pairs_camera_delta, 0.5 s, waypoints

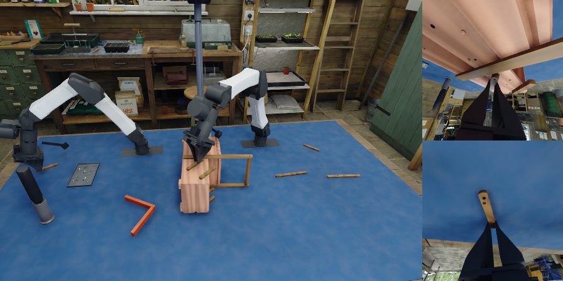R -746 120 1110, -29 89 36, 62 46 -64, 11. L -48 73 935, -39 92 8, 75 36 -56, 10. Camera 744, 2 -83 -55

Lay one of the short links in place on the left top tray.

R: position x=-2 y=-17 z=-14 rotation rx=-0.4 ry=-0.5 rz=+0.6 grip=-4 | L: position x=-1 y=-2 z=-3 rotation rx=-0.5 ry=-0.2 rz=+0.3 grip=+11
